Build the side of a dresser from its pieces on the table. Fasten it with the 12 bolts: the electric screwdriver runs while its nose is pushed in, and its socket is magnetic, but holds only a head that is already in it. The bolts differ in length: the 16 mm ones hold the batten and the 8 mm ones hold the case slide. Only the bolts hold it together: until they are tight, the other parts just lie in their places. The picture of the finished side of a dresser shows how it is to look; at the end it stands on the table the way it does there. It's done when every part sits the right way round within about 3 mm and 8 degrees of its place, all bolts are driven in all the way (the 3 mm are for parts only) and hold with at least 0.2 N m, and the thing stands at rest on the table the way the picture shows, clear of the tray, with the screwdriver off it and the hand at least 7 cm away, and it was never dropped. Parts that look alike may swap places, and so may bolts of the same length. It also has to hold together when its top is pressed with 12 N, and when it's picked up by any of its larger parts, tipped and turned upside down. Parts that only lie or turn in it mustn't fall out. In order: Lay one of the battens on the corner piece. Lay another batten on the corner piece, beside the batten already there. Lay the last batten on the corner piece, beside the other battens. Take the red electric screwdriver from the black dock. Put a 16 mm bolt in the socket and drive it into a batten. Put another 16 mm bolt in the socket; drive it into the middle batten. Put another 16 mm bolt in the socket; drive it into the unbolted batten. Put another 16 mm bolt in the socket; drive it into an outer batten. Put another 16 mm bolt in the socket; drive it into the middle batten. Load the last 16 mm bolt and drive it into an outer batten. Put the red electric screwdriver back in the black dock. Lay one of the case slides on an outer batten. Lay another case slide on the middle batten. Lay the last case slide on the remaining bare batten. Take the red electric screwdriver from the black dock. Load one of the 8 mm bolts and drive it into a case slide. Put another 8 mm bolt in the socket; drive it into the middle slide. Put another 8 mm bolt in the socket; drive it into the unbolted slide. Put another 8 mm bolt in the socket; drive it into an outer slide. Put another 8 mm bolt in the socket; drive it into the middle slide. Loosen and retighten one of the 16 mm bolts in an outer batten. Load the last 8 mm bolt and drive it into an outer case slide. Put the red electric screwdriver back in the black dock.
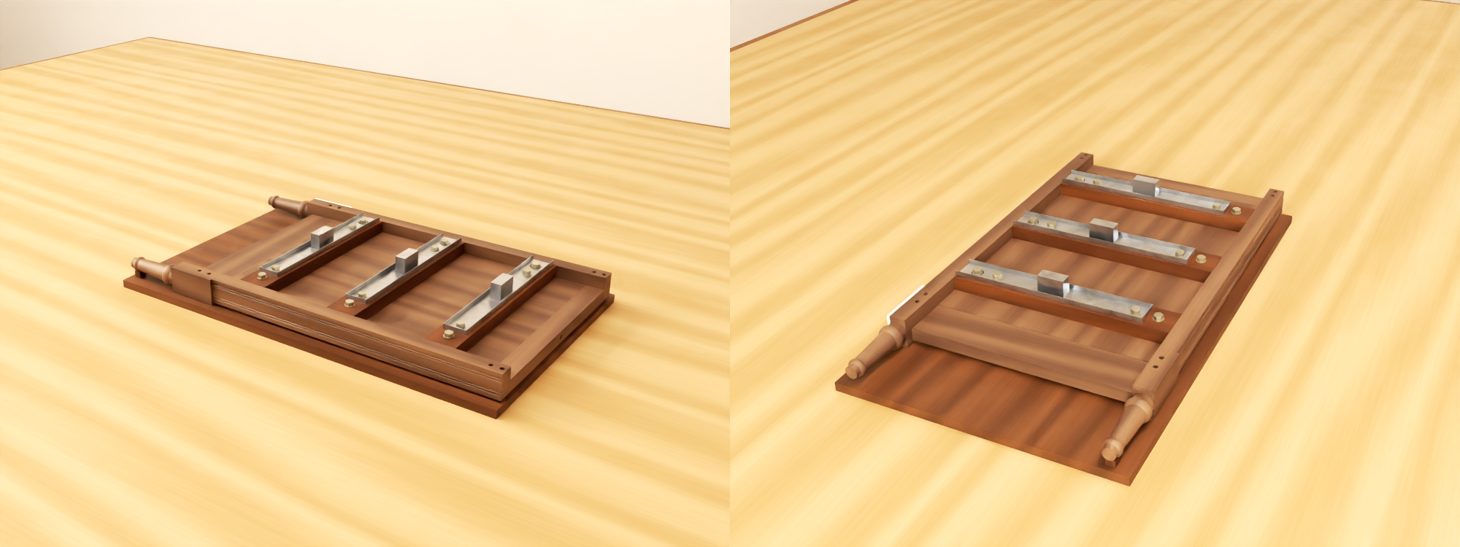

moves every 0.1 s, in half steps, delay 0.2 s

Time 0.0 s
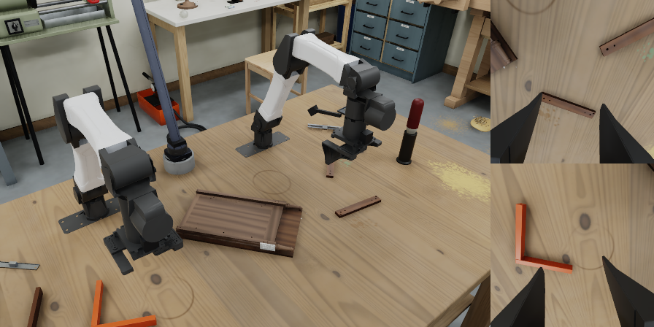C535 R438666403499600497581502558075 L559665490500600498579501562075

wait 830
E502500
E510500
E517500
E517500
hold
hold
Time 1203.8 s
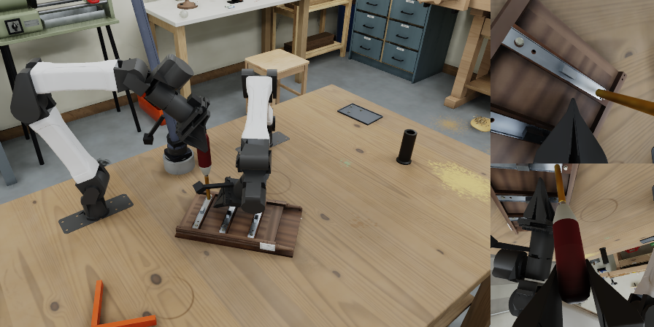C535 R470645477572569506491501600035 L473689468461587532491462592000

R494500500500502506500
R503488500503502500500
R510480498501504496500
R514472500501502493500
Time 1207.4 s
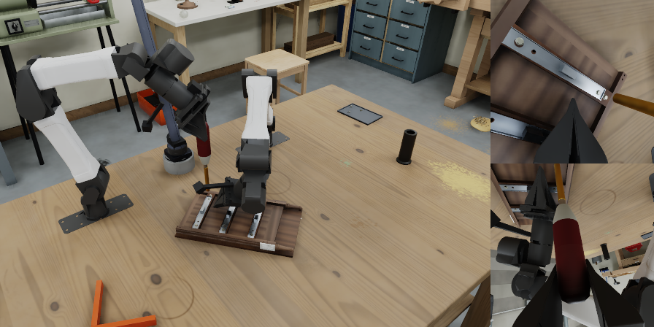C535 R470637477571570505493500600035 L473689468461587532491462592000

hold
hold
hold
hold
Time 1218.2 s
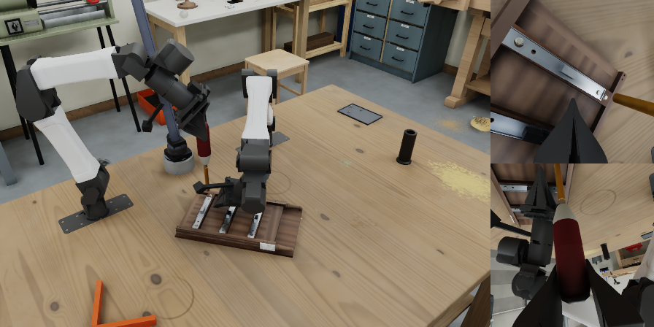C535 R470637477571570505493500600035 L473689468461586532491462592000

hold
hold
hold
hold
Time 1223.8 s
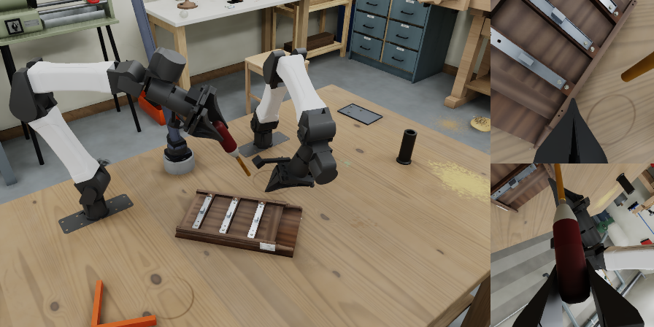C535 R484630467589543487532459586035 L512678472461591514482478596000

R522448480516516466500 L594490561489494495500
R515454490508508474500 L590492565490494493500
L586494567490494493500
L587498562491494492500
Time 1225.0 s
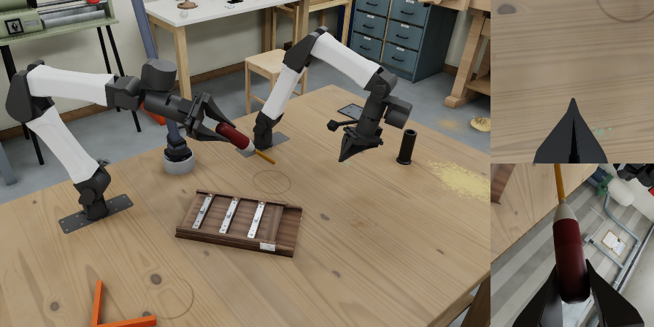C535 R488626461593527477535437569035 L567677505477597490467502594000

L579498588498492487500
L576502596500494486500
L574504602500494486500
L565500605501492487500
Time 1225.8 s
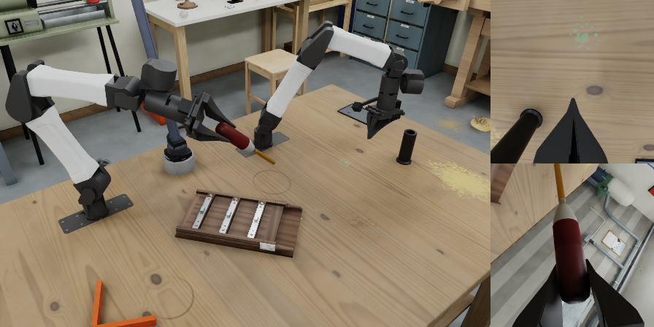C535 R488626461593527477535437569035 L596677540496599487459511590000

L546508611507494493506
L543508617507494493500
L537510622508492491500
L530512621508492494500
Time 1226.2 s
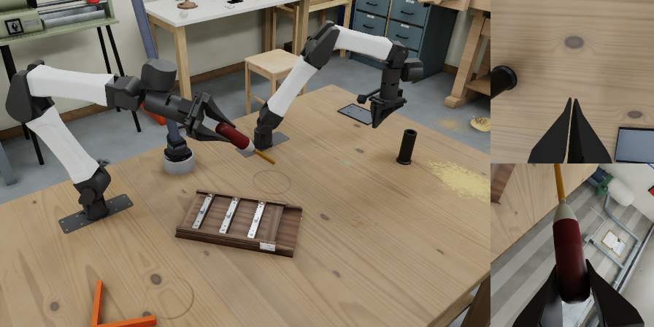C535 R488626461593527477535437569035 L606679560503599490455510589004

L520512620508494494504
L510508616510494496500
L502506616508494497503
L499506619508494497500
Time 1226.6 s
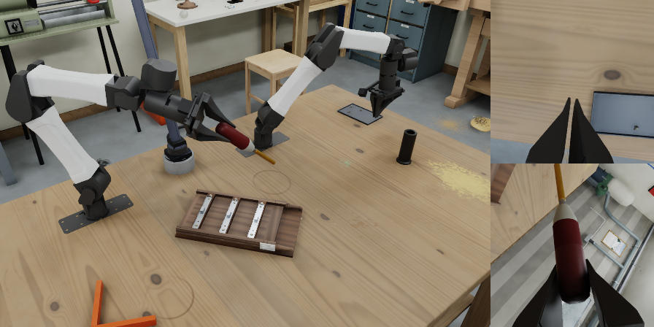C535 R488626461593527477535437569035 L612682583509600496451508587007

L493510616508494497500
L487516608510494498500
L484522588508494500500
L488524561507496498500
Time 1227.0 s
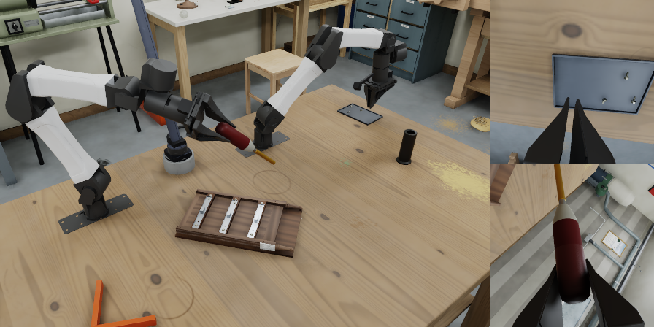C535 R488626461593527477535437569035 L612683605512599502448504585009

L492524537
L496524513
L499516501
L500510500
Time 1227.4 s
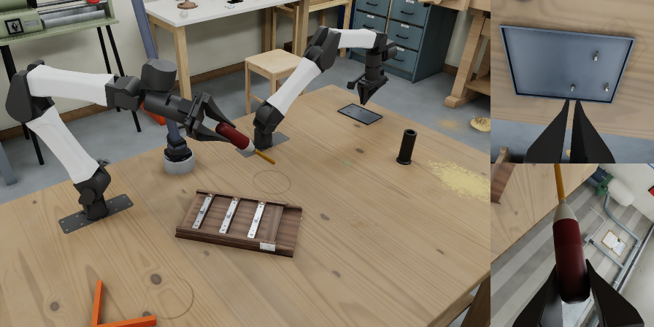C535 R488626461593527477535437569035 L610688618512599507445501584009

hold
hold
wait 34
L503506497
L507514493
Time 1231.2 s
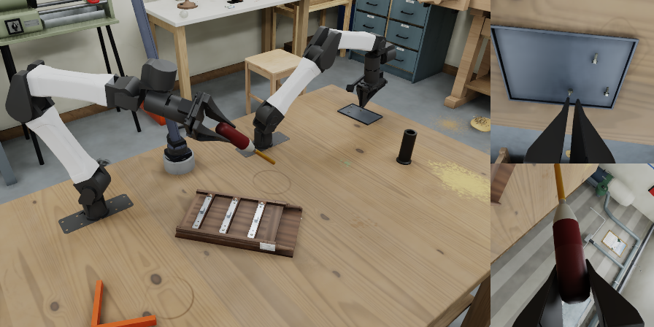C535 R488626461593527477535437569035 L610690618512599507445501584009

L507516496
L504514499
L501512499500498500500
L500512497
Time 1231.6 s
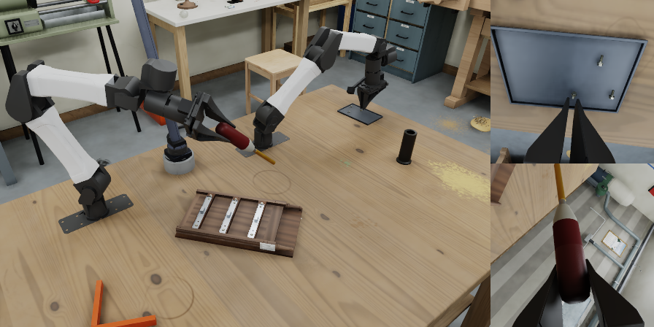C535 R488626461593527477535437569035 L611692617512599507446501584009

hold
hold
hold
L500504500
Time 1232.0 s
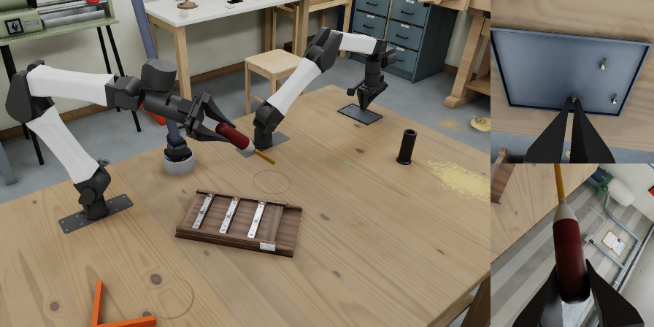C535 R488626460593527477535437569035 L611694617512599507445501584009

hold
hold
hold
hold
L501502499
L501500499
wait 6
L501502499500500500497
hold
L500502500500500500497
hold
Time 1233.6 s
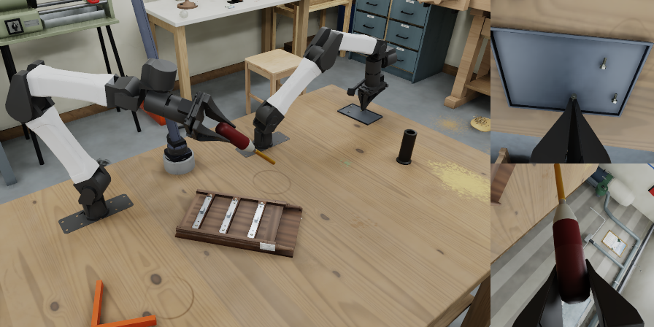C535 R488626460593527477535437569035 L611694617512599507445501584003

L500502500500500500504
hold
R500500500500500500500 L500500500
hold
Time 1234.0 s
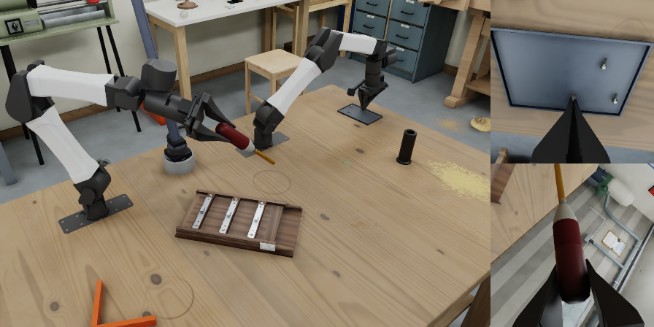C535 R488626460593527477535437569035 L611694617512599507445501584002

hold
hold
hold
hold
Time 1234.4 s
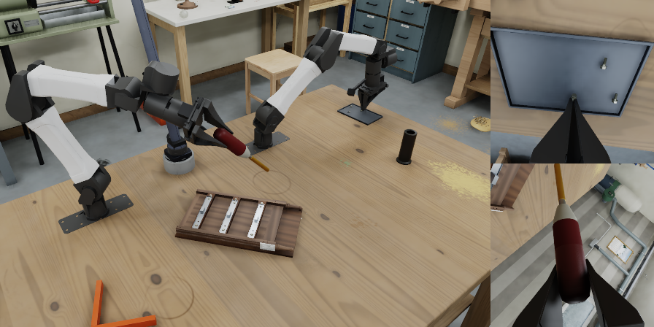C535 R486630461591534477539440569035 L611694617512599507445501584002

hold
hold
L500500500500500500497
hold
hold
L500500500500500500507
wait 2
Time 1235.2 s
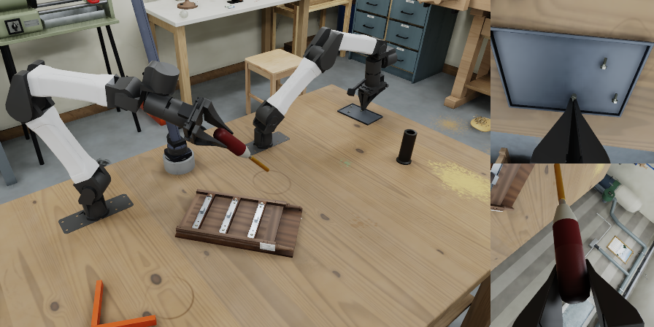C535 R486630461591534477539440569035 L611694617512599507445501584002

hold
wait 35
R517466500 L500494500
R523468502500500483500 L500488497
R540474511500500480500 L503478489
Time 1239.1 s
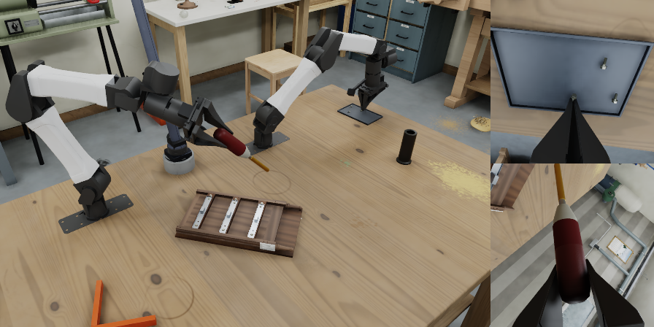C535 R486630461591534477539440569035 L611694617512599507445501584002

R557482525498498476500 L507466476499500499500
R573488537500498475500 L513458452497500497500
R580492544501498473500 L517460428493498496500
R570486540501498473500 L520466399491498494500
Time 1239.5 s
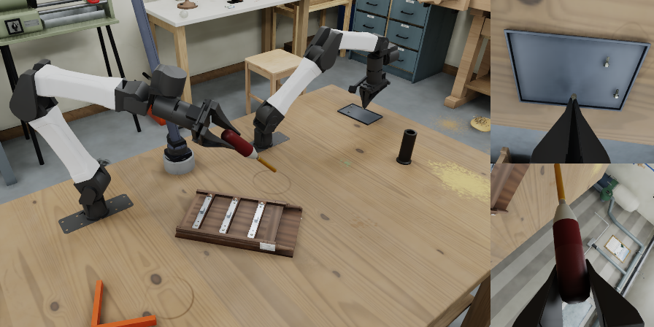C535 R492633463592531478537440571035 L612689614512599506445501584002

R553482532501498476500 L518474378489498495500
R534472519 L512478364489498495500
R523466508504500482500 L506478361489498495500
L499478360487498496500
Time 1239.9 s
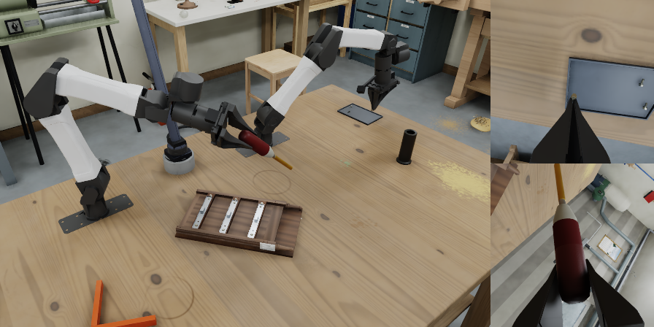C535 R502637471594526480532439572035 L615683594515599501445508583002

R513460501 L494480363486498497500
L485482372487498499500
L477484377487498499500
L467490379487498499500
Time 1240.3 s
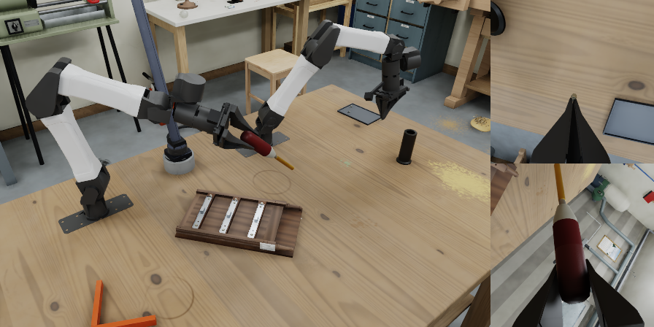C535 R502638471594526480532439572035 L615678568518598493444516582002

L459496382487498502500
L453496385487500502500
L447494390486500503500
L442494396486498503500
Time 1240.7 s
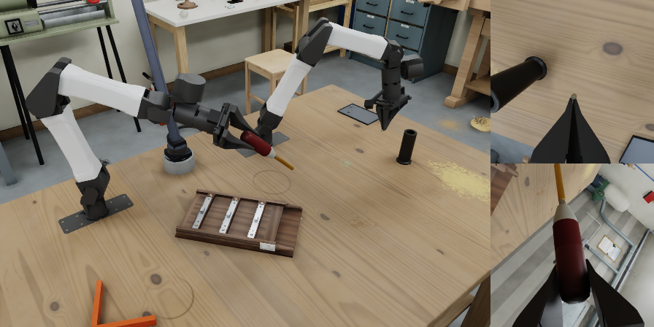C535 R502638471594526480532439572035 L609676545517597485444522580002

L433496402487498504500
L425496405489500506500
L421494409487500507500
L417494414489498509500
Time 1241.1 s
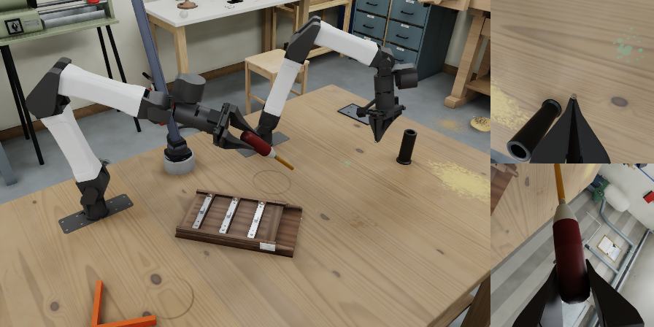C535 R502638471594526480532439572035 L597675526515596477443527577002

L414494419489498509500
L411498428489500509500
L407504435490500510500
L403506442490500513500
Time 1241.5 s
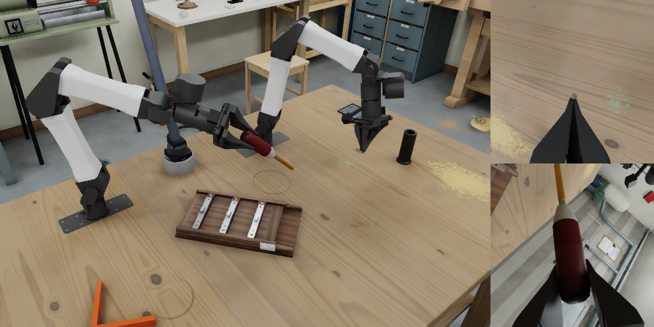C535 R502638471594526480532439572035 L581673510510595470441530575002

L402506449490500513500
L398506456490500513500
L395506462492500514500
L396508469493500516500
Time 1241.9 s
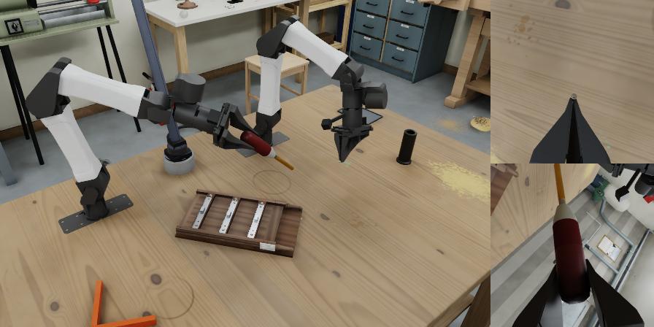C535 R502638471594526480532439572035 L563674499502593464439530574002

L405508477495500514500
L413506483496500513500
L421500484497500511500
L435492484499500510500
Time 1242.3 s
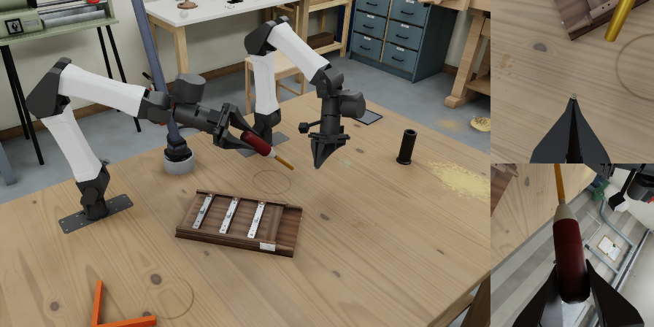C535 R502638471594526480532439572035 L544675493494592460437527573002

L452486484499500507500
L472486486
L483488492
hold
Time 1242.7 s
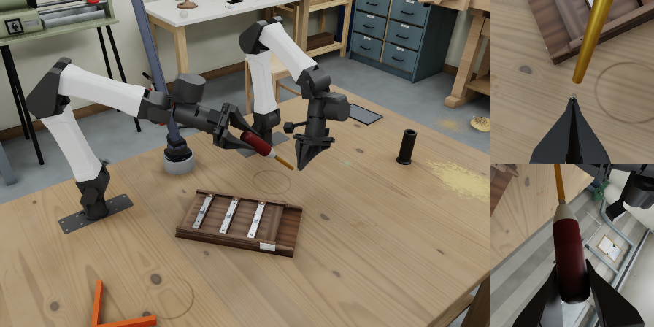C535 R502638471594526480532439572035 L533674490488591460436524573002

L499496499
hold
hold
hold
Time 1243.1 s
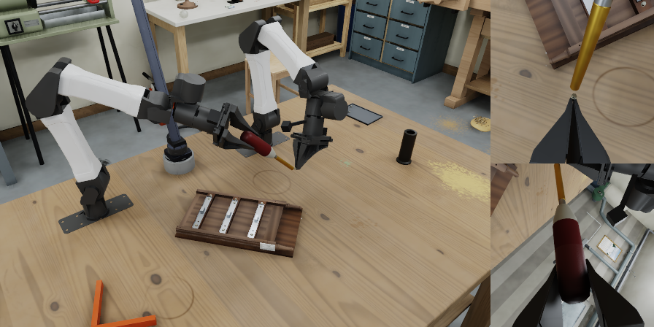C535 R502638471594526480532439572035 L532673490488591459435524572002

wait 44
L500500500
L497500497
L496498493
L494496492
L496496493
L494498494
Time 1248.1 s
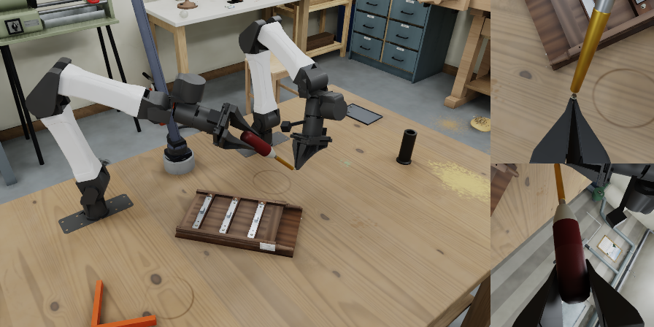C535 R502638471594526480532439572035 L531672489488591459435524572002

L496498496
L497496497
L500496497
L500496500
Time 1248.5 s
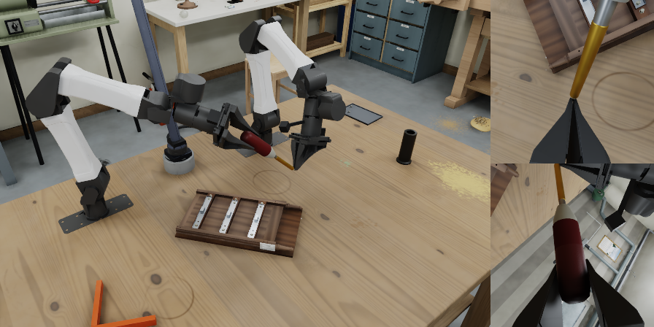C535 R502638471594526480532439572035 L530672488488591459435524572002

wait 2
L501500499
L501498499
L501498501499496499500
L501500499491490494500
L500500497489488495500
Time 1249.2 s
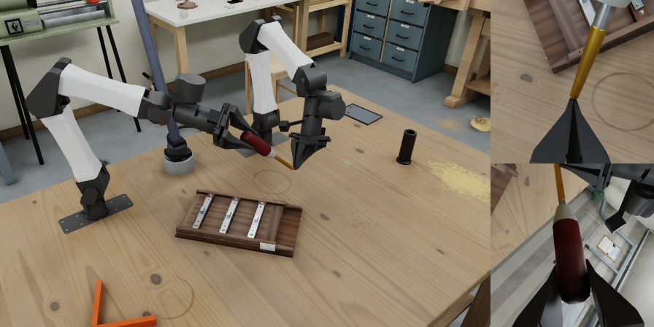C535 R502638471594526480532439572035 L530671488488591460435524572002

L500500497497498500500
L499498499510512507500
L497498500519520510500
L497498500514518508500
